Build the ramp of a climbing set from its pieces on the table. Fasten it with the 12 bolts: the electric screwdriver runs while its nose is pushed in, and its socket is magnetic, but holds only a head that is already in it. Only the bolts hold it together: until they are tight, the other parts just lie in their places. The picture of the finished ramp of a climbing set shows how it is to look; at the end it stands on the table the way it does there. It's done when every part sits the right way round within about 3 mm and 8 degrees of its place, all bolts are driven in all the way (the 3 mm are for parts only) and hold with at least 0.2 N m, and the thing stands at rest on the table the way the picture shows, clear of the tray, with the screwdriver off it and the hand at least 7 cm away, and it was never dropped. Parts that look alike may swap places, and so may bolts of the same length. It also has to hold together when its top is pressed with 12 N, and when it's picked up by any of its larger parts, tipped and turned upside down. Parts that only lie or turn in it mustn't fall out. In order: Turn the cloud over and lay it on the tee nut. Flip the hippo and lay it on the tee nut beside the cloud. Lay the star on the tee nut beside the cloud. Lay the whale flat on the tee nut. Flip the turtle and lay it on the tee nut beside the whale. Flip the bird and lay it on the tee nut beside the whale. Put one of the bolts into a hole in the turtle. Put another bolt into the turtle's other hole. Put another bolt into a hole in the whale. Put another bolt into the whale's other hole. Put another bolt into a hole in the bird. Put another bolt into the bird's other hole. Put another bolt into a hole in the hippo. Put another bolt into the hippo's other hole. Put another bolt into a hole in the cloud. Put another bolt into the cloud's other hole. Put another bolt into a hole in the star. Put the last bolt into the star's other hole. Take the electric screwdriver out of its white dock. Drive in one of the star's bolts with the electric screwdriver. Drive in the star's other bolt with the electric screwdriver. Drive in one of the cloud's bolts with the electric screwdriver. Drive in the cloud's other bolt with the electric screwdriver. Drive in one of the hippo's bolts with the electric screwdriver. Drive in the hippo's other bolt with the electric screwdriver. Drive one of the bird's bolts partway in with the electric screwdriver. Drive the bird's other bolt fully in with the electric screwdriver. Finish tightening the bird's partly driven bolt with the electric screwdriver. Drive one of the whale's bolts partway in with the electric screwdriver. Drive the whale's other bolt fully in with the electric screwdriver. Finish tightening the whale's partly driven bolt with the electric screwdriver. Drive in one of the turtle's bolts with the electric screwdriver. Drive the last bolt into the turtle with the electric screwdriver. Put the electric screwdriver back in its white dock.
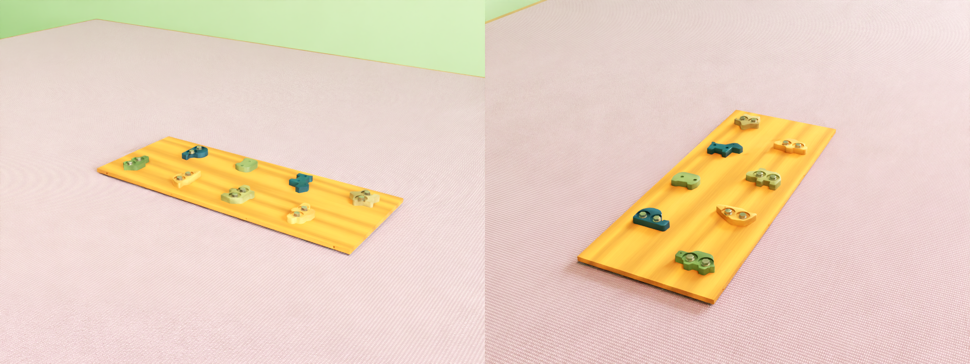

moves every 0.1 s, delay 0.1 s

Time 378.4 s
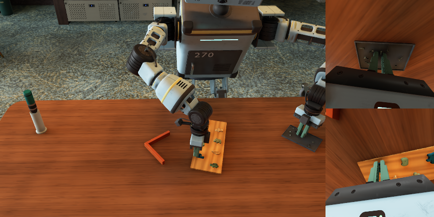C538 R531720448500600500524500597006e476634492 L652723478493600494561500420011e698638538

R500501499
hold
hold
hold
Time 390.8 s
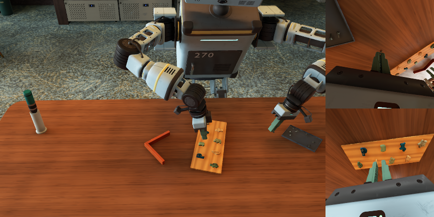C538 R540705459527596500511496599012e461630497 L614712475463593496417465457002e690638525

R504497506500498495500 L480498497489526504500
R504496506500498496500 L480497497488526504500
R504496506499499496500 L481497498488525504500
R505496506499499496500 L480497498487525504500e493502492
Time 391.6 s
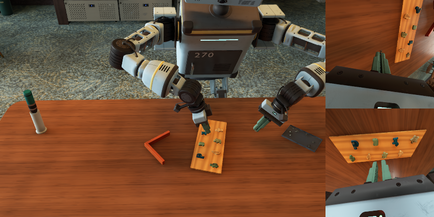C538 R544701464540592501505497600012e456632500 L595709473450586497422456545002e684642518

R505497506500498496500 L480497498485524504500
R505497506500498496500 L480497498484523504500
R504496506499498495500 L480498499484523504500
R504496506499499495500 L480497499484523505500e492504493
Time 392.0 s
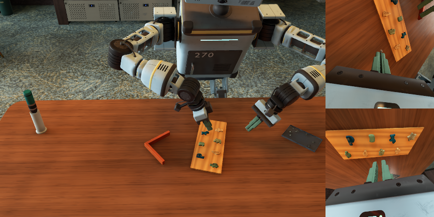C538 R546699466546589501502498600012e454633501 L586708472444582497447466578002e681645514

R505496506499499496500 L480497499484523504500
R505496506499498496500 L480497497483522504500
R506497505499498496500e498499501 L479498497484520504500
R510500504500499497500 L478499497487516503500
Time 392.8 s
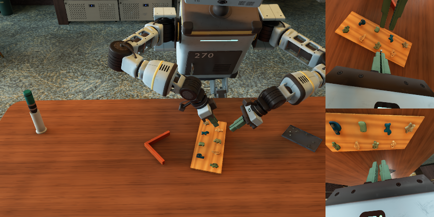C538 R554699471554584501498500600012e455634500 L568706471434575498497500600002e671651507

R509504501 L492500500
R504501501 L496500500
R501500500
hold
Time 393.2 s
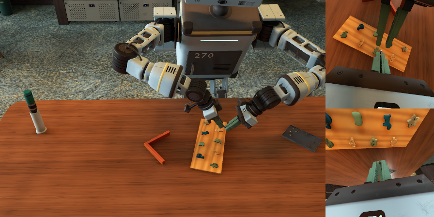C538 R558700471554584501498500600012e459635498 L564706471434575499498500600002e668651505

hold
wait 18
R501502500
R502505501500500499500
R504507501
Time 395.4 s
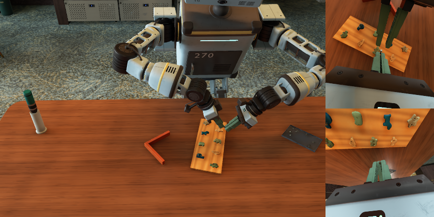C538 R559700471554584501498500600012e459635498 L564706471434575498498500600002e668651505

R504508500
R504506499
R503504500
R501503500
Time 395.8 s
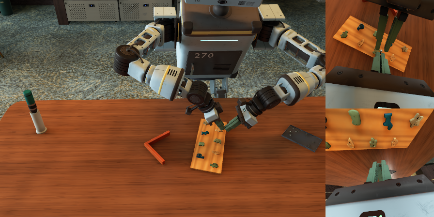C538 R560703471555584501498500600012e460637497 L564706471434575498498500600002e668651505

hold
hold
hold
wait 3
R500500500500500500488
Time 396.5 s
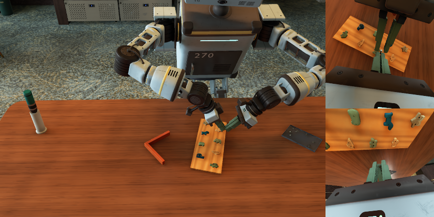C538 R561704471555584501498500600012e461638497 L564706471434575498498500600002e668651505

hold
hold
hold
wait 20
L500500500500500500514
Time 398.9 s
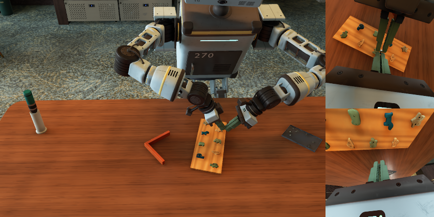C538 R561704471555584501498500600006e461638497 L564706471434575499498500600002e668651505

L500500500500500500508
hold
hold
R500499500
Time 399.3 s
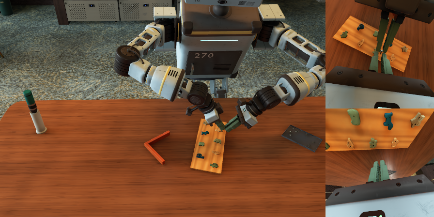C538 R561704471555584501498500600006e461638497 L564706471434575499498500600010e668651505

L501500500
R498497499 L503500500
R495493499 L509500500
R492490497501501502500 L515500500500500499500
R490492491502503507500 L523500500500500498500e514493510
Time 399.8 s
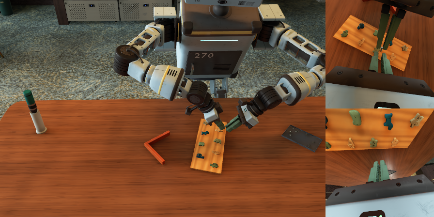C538 R559703471555584501498500600006e460637497 L566706471434575499498500600010e670651506

R489498482502505513500 L532500500500500496505
R489507474503507520500 L540501498500501492500
R488513469503510524500 L545502497500501489500
R488513467502511525500 L548502496500501488497
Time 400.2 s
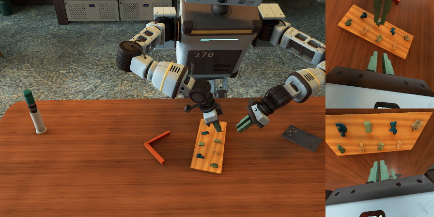C538 R555702464539592501505497600006e466631495 L579706470440580499499501600015e677648511

R489512469501510524500 L549504497500501488500
R491514476500508519500 L550504498500501487500e515488514
R494516483499506513500 L550503499500501487500
R496515491499503507500 L550502500500501487500
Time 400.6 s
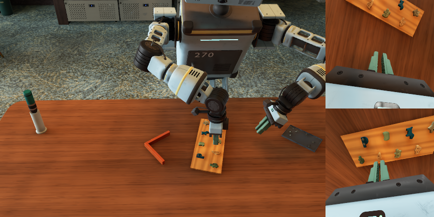C538 R550708451507600501521498598006e484629490 L601708469455589499500501600012e684643517

R499511497499501503500 L551502500500501487500
R500506500 L551502500500501487500e511491514
L550503500500501487500
R500500500 L550503499500501487500
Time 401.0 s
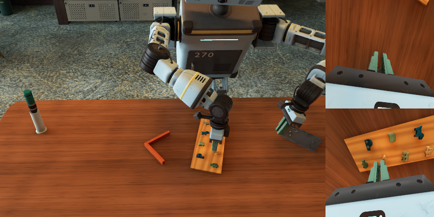C538 R549713449500600500524500597006e489631489 L623708469473596499502502600012e690640524

L550503499501501487500
L552502499500501487500
L551503500500501487500e507495511
L549504501500500488500
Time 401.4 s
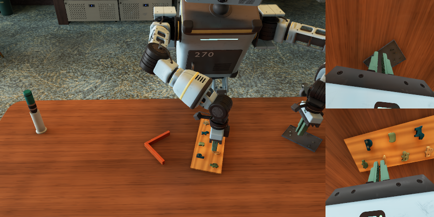C538 R549713449500600500524500597006e489631489 L645710468491600499504501600012e693638530

L543505500500500489500
L531512499501501492500
L518516499501501495500
L507515499
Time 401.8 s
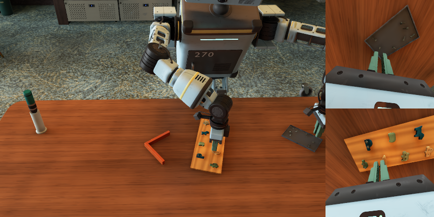C538 R549713449500600500524500597006e489631489 L663713468507600500505500600012e696638533

L502511499
L500506500
hold
L499500500
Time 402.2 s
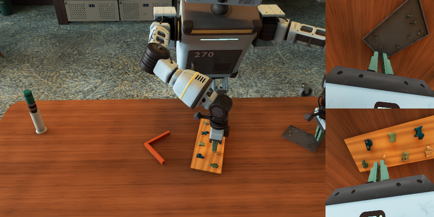C538 R549713449500600500524500597006e489631489 L665718467509600500505500600012e695639532

hold
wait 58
R502502501 L497503500500500502500
R505504503 L493506500500499505500
R507507505 L492510500500499506500
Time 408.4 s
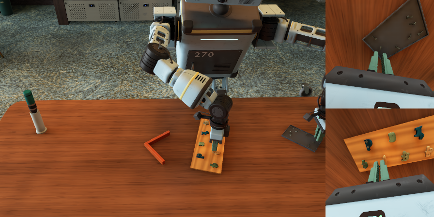C538 R549713449500600500524500597006e489631489 L665718468507600500505500600012e695640532

R508509506 L492512500500499505500
R506510504 L495510500500500503500
R503509502 L498507500
R501506501 L499504500
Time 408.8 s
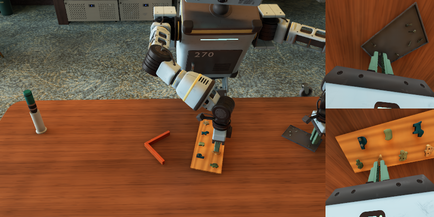C538 R552717451500600500524500597006e491633489 L662722468500600500504500600012e695642532

R500504500 L500502500
R500503500 L500501500
R500503500
R500502500
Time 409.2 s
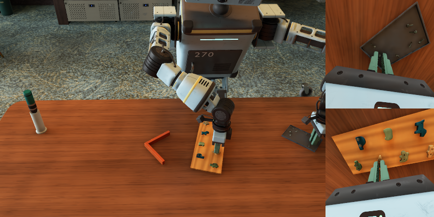C538 R552718451500600500524500597006e492634489 L661723468500600500504500600012e695642532

hold
hold
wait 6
Re502497500
R500501500
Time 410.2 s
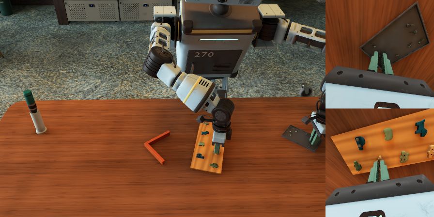C538 R552719451500600500524500597006e492635489 L661723468500600500504500600012e695642532

R500501500
R500503501
hold
R500502500
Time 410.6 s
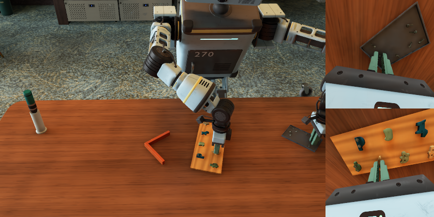C538 R552720451500600500524500597006e492634489 L661723468500600500504500600012e695642532

hold
hold
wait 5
R500500500500500500514 L500501500500500500497
R500500500500500500506 L500501500500500500507
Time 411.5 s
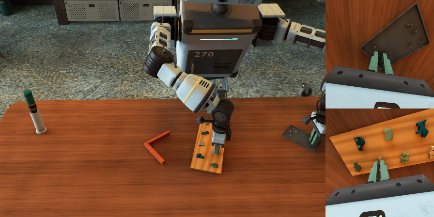C538 R552720451500600500524500597006e492635489 L661723468500600500504500600012e695642532

L500501500500500500497
hold
hold
hold
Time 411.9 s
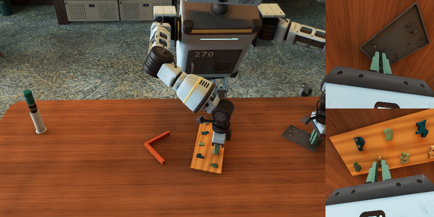C538 R552720451500600500524500597012e492635489 L661723468500600500504500600006e695642532

hold
hold
hold
hold
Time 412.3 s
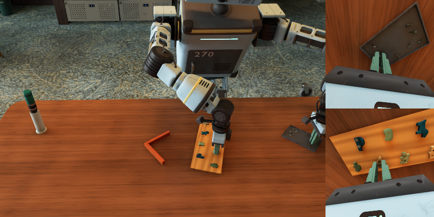C538 R552720451500600500524500597012e492635489 L661723468500600500504500600006e695642532

R500499499
R500496499
R500495500
R500496500
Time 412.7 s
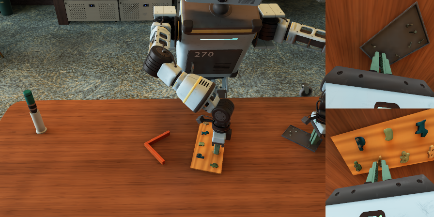C538 R552719451500600500524500597012e492634489 L661723468500600500504500600006e695642532

R500497500
hold
hold
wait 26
R500495500
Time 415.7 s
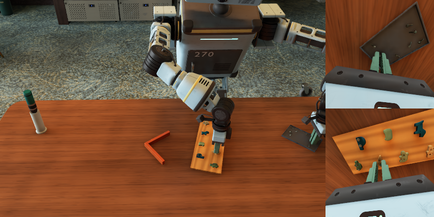C538 R552718451500600500524500597012e492633489 L661723468500600500504500600006e695642532

R500484500 L500500500
R500478500 L500498501
R500487500 L498497502
L496497504
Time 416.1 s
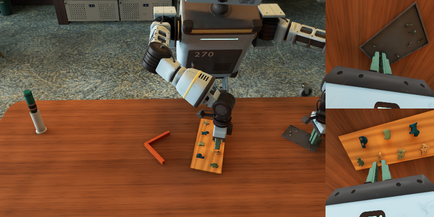C538 R552712451500600499524501597012e491630489 L661723468500600500504500600006e695642532

L495499504
R500500500 L496500503
L498502502
L499502501
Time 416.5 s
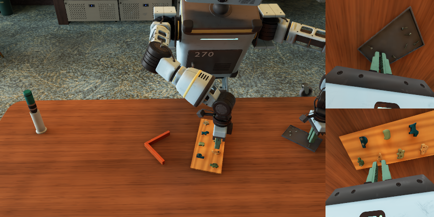C538 R552712451500600500524500597012e490630489 L659722469500600500504500600006e695641533

hold
L499501500500500500505
hold
L500500501
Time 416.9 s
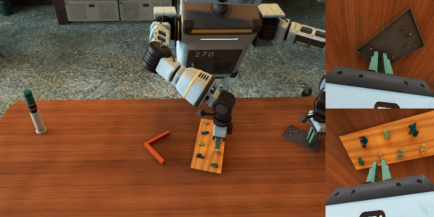C538 R552712451500600500524500597012e490630489 L659723470500600500504500600011e695642532

hold
L501499500
L500498499
L502496499500500499500
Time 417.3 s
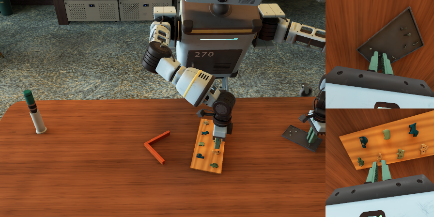C538 R552712451500600500524500597012e490630489 L659723470500600500504500600011e695642533

L505491499500500497500
L508489500499500495503
L508490500499500494500e501492500
L507493500500500495495
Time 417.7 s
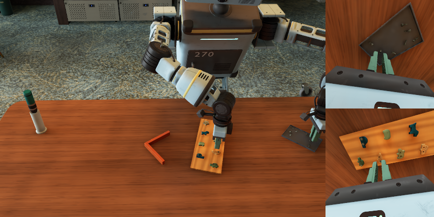C538 R552712451500600500524500597012e490630489 L662719470505600499504501600014e695640533

hold
hold
hold
L500500500
